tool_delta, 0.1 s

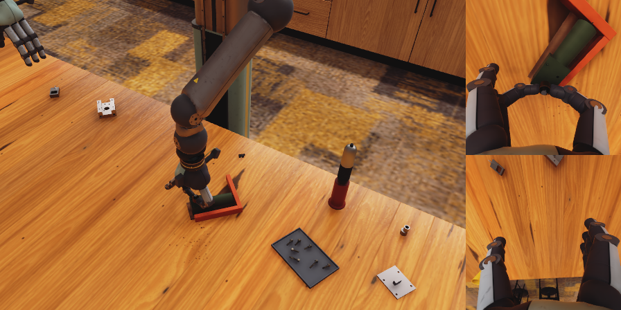R -595 599 1060, 0 100 0, 84 0 -54, 126, tips 0 -75 145, 23 74 147, 0 74 147, -23 74 147. L -99 874 752, -2 100 6, 71 5 -70, 12, tips 0 18 129, 23 -78 145, 0 -12 130, -23 -87 141. Base. Camera 1679, 0 69 73, 100 0 0

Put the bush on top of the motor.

R500500500500500500500 L500500501500500500489t500491495i500500500m500515491r500498499
